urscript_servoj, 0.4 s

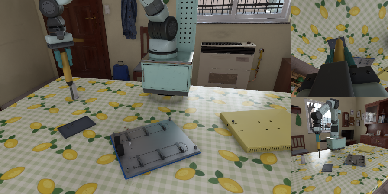R joints 25 34 -34 99 23 54 58, 319 -403 1038, 0 0 -100, -81 59 0, 32. Camera 1001 154 1282, -85 -25 -46, -26 96 -4
servoj([0.4358, 0.5938, -0.5952, 1.7354, 0.3992, 0.9338, 1.0051])
rq_move(169)

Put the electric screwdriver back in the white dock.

servoj([0.5844, 0.6308, -0.6912, 1.6489, 0.4546, 1.0259, 1.1293])
rq_move(255)
